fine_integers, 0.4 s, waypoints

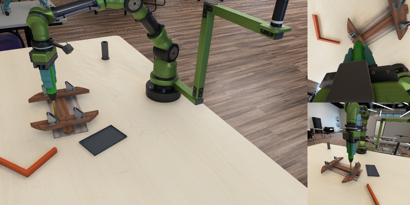R 501 53 200, 0 1 -100, -50 -87 -1, 33. Camera 602 977 674, -42 -74 -54, -88 47 3
50085,5309,20035,-30302,8054,-40,3347

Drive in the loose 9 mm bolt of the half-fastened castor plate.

49834,5420,20036,-30351,8065,-319,0
